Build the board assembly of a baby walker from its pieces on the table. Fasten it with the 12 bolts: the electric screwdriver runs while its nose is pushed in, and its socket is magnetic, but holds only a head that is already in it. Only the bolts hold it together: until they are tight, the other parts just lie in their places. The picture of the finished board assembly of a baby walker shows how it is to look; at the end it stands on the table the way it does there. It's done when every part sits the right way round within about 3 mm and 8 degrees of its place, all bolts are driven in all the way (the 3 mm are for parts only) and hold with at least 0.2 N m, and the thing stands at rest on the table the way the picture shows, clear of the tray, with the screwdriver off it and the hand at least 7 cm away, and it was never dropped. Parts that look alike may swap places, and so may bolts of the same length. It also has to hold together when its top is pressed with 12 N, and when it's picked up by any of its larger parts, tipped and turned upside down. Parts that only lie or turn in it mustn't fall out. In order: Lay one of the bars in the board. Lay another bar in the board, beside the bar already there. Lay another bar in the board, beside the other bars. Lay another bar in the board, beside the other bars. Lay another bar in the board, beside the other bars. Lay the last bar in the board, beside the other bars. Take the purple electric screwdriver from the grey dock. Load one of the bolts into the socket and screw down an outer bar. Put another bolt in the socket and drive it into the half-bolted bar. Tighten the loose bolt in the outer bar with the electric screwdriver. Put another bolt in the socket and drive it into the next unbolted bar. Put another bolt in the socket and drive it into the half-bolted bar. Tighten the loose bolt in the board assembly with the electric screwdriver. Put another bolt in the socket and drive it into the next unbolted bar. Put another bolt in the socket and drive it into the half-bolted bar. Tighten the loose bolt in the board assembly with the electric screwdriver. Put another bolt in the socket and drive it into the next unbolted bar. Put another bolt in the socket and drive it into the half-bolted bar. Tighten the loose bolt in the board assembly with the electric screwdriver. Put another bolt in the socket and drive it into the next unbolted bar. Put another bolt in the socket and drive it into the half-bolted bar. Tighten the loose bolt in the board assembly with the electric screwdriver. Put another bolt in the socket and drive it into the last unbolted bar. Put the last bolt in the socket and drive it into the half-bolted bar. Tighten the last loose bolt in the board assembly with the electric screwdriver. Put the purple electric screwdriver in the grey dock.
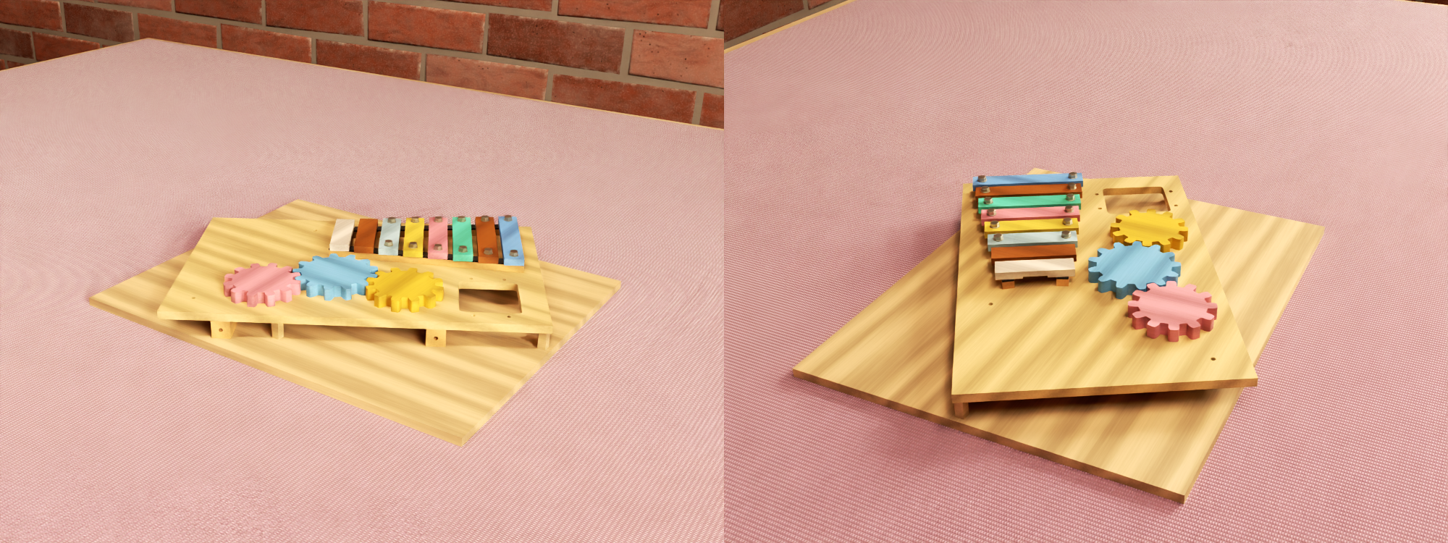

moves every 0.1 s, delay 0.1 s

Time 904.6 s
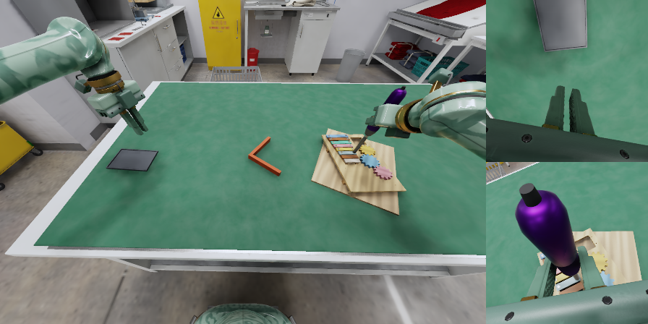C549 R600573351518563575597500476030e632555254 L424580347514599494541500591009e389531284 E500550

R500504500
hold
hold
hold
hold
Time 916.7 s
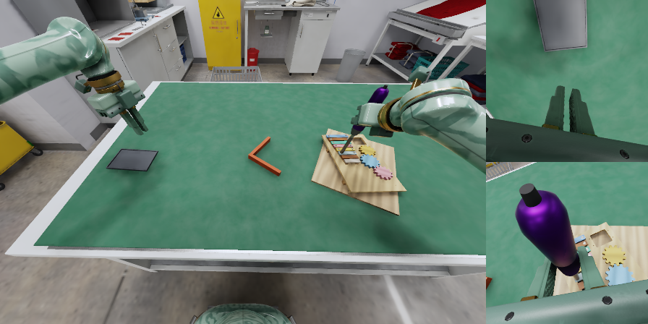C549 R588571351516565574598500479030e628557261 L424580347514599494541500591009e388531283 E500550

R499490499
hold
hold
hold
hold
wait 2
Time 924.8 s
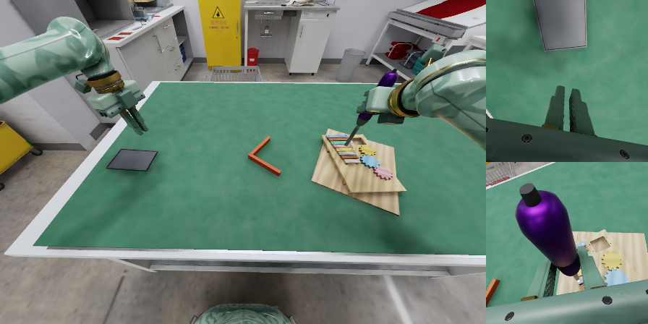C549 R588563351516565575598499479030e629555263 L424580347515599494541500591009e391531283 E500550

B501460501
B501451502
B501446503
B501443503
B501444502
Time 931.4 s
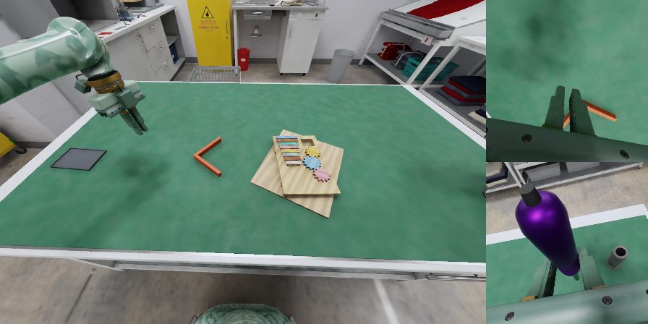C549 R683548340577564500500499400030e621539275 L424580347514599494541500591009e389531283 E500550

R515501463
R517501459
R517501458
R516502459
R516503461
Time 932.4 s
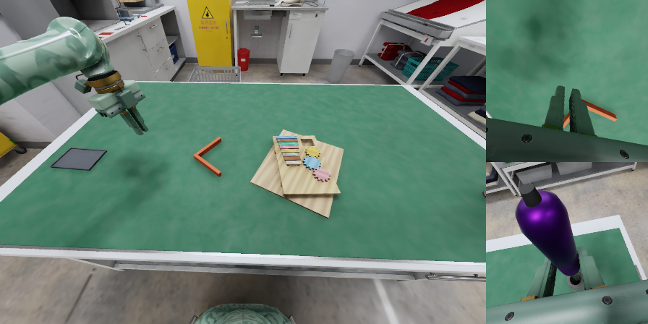C549 R696559308577564500500499400030e638541240 L424580347514599494541500591009e388531283 E500550

R500526498
R499522498
R498518499
R498514500
R497513499
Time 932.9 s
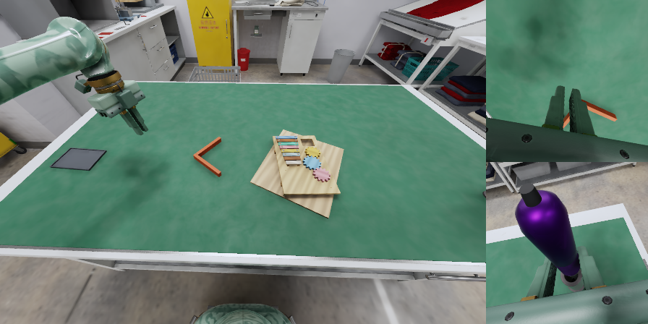C549 R697574308577564500500499400030e638542237 L424580347514599494541500591009e388531283 E500550

R497509499
hold
R499499499
hold
hold
hold
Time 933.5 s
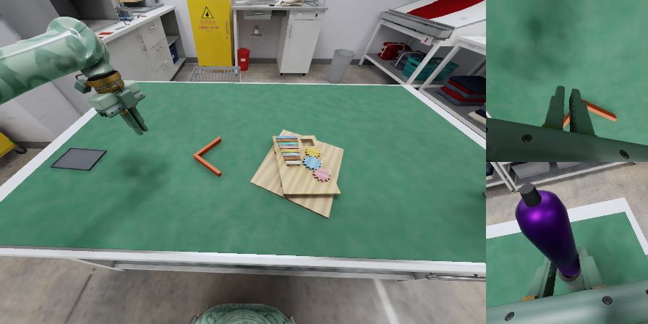C549 R696578308576564500500499400030e638542237 L424580347514599494541500591009e388531283 E500550

hold
hold
R500500500
R500502500
R500504500
R500505500
R500499500
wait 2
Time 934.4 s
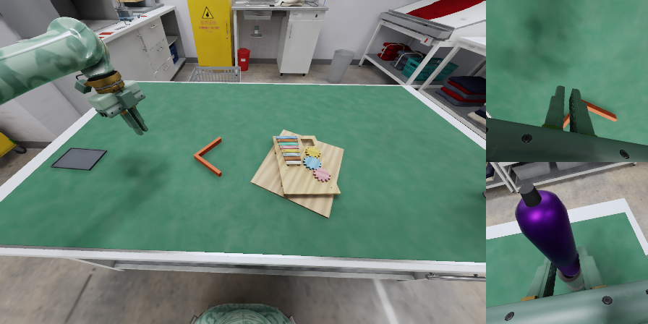C549 R696578308577564500500499400030e638542237 L424580347514599494541500591009e389531284 E500550

hold
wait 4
R500500500
R501500501
hold
R499501501
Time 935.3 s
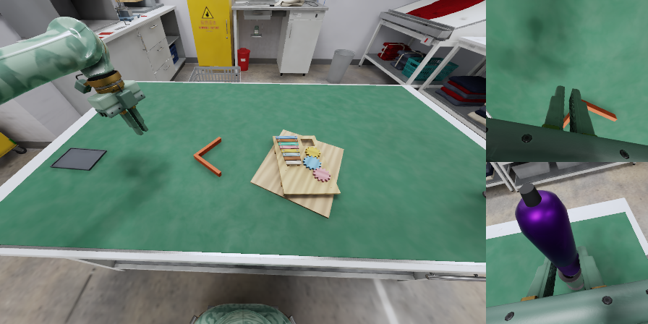C549 R696578308577564500500499400030e638542238 L424580347514599494541500591009e389531284 E500550

R497501500
R497501499
R498501497
R499501496
R500501496
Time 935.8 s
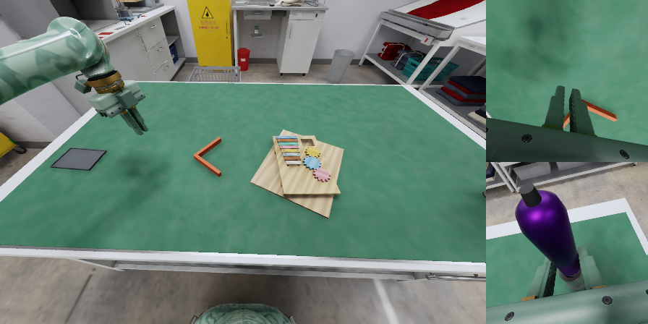C549 R696578308577563500500500400030e638542237 L424580347514599494541500591009e389531283 E500550

R501501496
R504501498
R505502500
R504502502
R502502503
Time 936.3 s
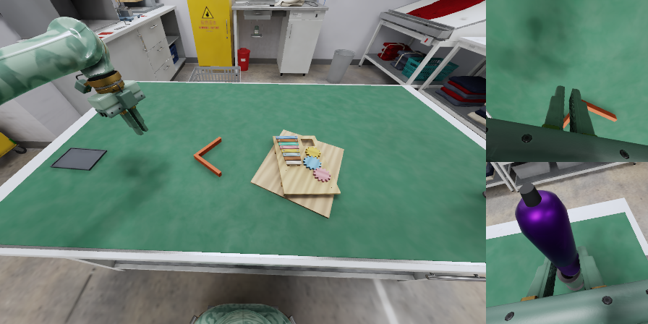C549 R697578308577564500500499400030e638542238 L424580347514599494541500591009e389531284 E500550

R500502504
R497502502
hold
R499502498
R500502498
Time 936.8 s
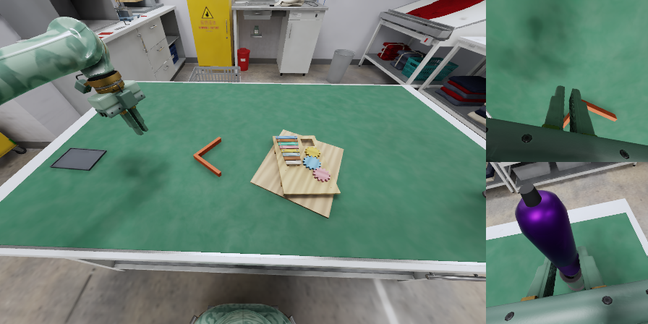C549 R696578309577563500500499400030e638542238 L424580347514599494541500591009e389531284 E500550

R500502498
hold
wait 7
R500504498
R500506498
R500507498
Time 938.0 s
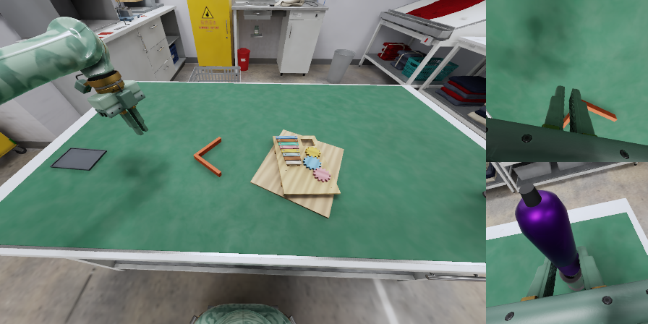C549 R696578309577563501500500400030e639542237 L424580347514599494541500591009e389531284 E500550

R501500500500500500500
R501500499500500501500
R501500498
hold
hold
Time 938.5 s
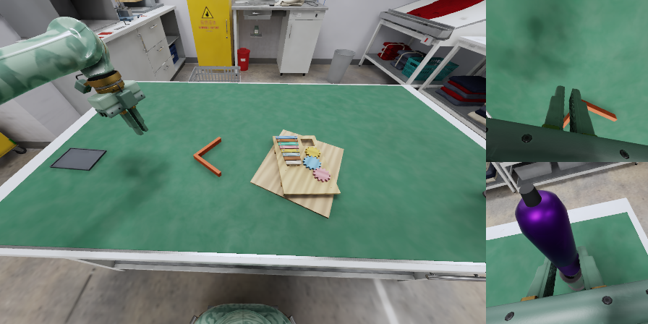C549 R696577308577564501501501400030e638542237 L424580347514599494541500591009e389531283 E500550

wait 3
R500500498499500501500
hold
R501500499499501501500
hold
hold
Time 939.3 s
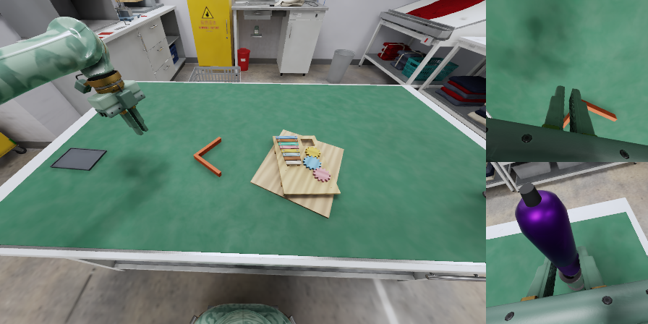C549 R696578308576565500500500400030e638542238 L424580347514599494541500591009e389531283 E500550

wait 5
R500501500
R500502500
R500504500
R500505500
R500500500500500500500
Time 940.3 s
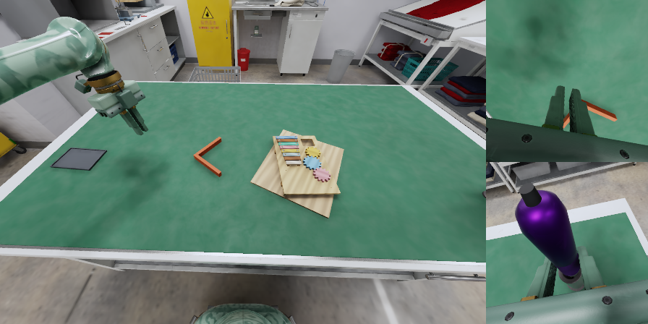C549 R697578308577564500500500400030e638542238 L424580347514599494541500591009e389531284 E500550

R500500500500500501500
hold
hold
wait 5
R500500500
R501500502
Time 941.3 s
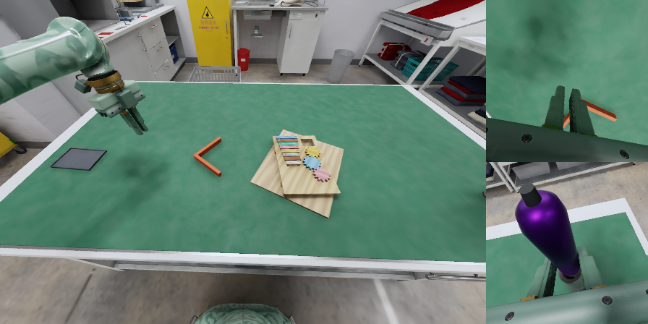C549 R696578308577564500500500400030e638542238 L424580347514599494541500591009e389531284 E500550

R502501504
R501501503
R498499500
R497499498
R497499495
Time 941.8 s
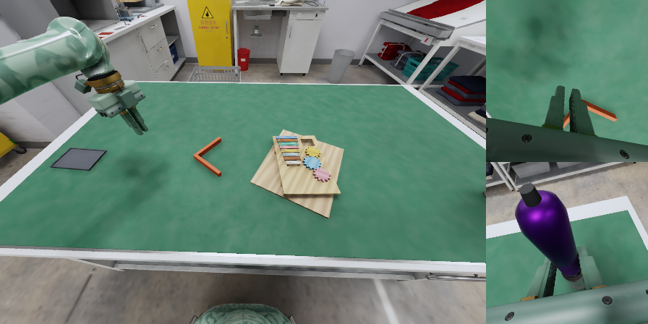C549 R696578309577564500500500400030e638543239 L424579347514599494541500591009e388531283 E500550

R498498494
R500498494
R502498494499500501500
R505499495
R506499497
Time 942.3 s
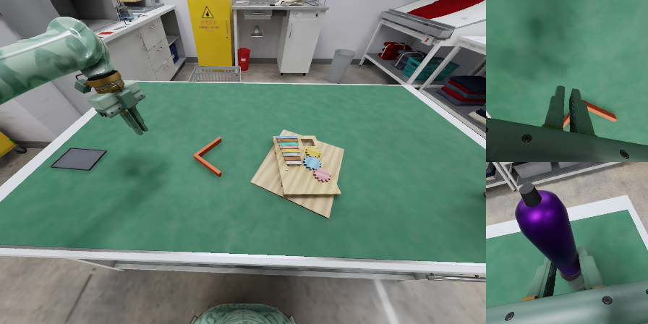C549 R696578308576565501501501400030e639542236 L424580347514599494541500591009e389531283 E500550

R506500500
R504500502
R502500503
R500500503
R498499501
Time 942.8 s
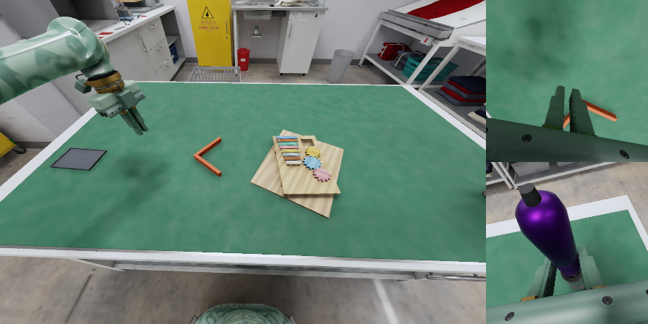C549 R696579310576565500500499400030e638544239 L424580347514599494541500591009e389531284 E500550

R498500498
R500499495
R502498495
R501498497
hold
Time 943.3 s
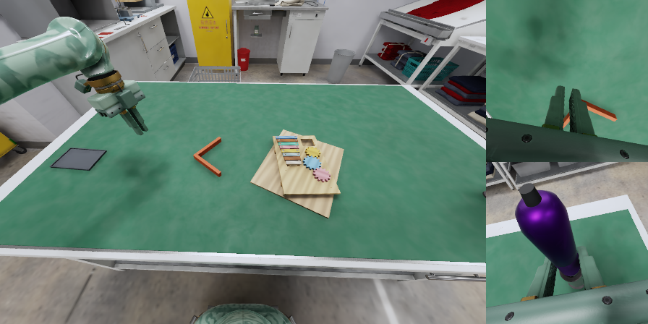C549 R696579309576565501500500400030e638542238 L424580347514599494541500591009e389531283 E500550

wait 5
R501500498
R501502498
R501504498
R502505498
R500499499500500500500
R501498498
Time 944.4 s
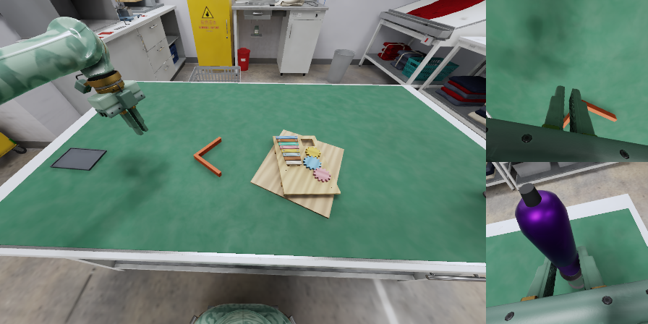C549 R696580309576565501501501400030e638543238 L424580347514599494541500591009e389531284 E500550

hold
hold
hold
R501499498
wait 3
R501499498498500499532
hold
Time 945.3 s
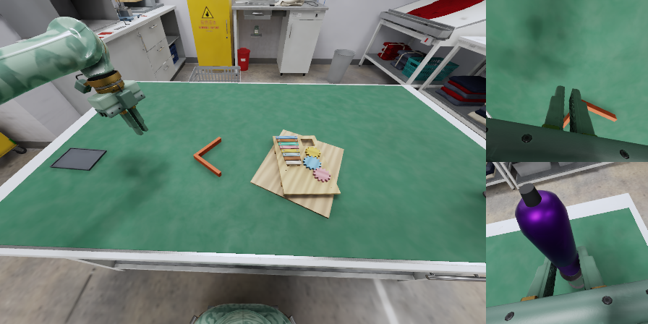C549 R696580309576565501501501400030e638542237 L424580347514599494541500591009e389531283 E500550

hold
R500500499
R498500499
R490497499
R480494499
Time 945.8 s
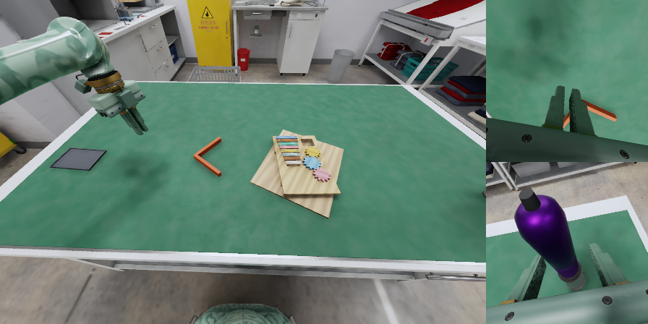C549 R695579308576565500501499400062e638542237 L424580347514599494541500591009e389531283 E500550

R473491500
R470490501
R469490501500501500500
R469491500
R473492500
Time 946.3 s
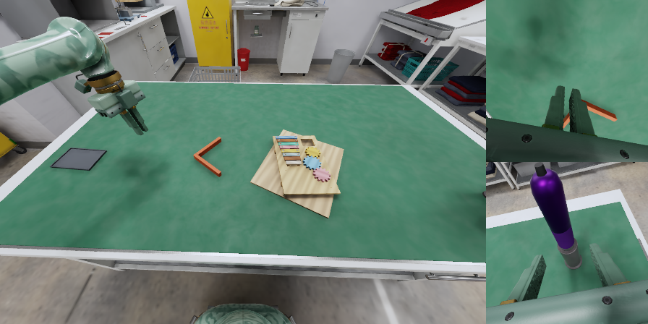C549 R682575309577564500501500400062e638541236 L424580347514599494541500591009e389531284 E500550

R479494500
R488496500
hold
hold
hold
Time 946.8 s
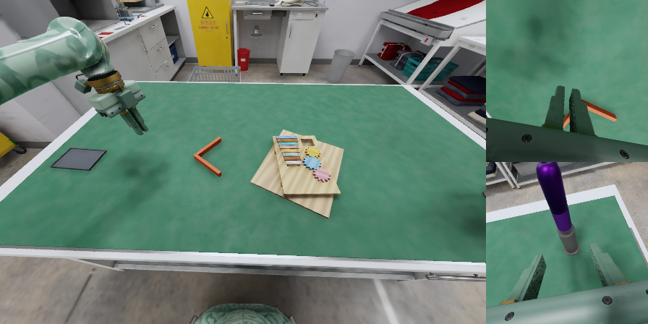C549 R672573309577564500500499400062e638542237 L424580347514599494541500591009e389531284 E500550

hold
hold
hold
hold
hold
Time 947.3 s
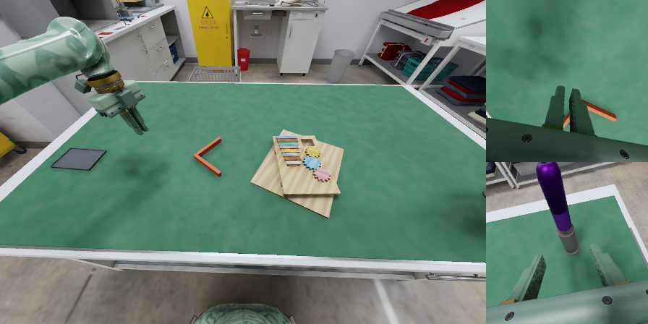C549 R672573309576564500500499400062e638542237 L424580347514599494541500591009e389531284 E500550

hold
hold
hold
hold
hold
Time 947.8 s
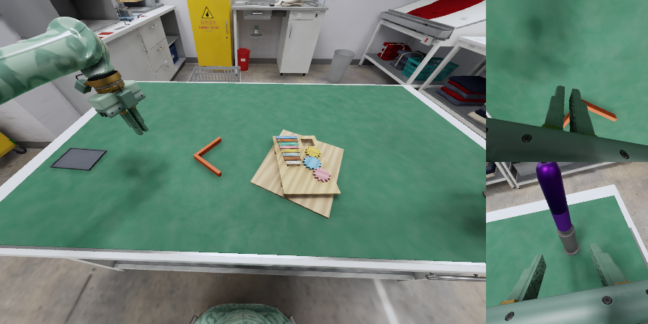C549 R672573309576564500500499400062e638542237 L424580347514599494541500591009e389531283 E500550

done
